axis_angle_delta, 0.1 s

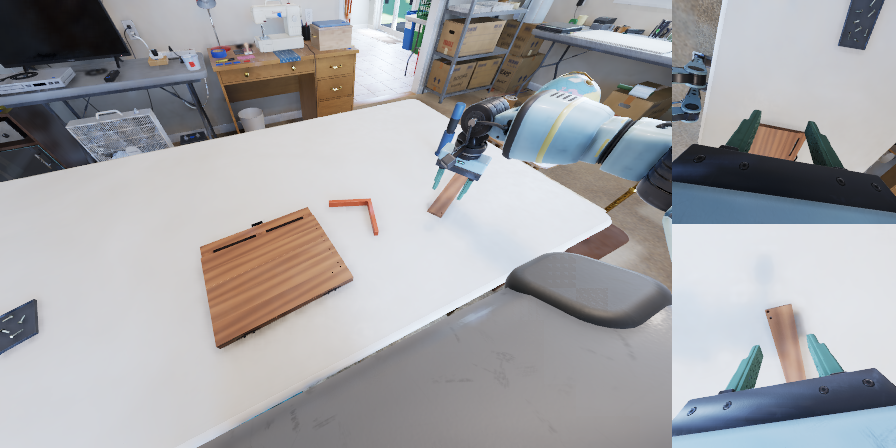R 520 -523 830, 0 0 -100, 89 46 0, 62. L 410 309 1006, 21 0 -98, 96 21 20, 62. Base. Head -23 50. Camera 199 -31 1263, 59 -26 -77, -40 -92 0

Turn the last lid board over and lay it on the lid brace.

right position: 0.1 -0.1 -0.3; gripper: 5.8
base: 0.0 0.0 0.0
head: 0.1 0.0
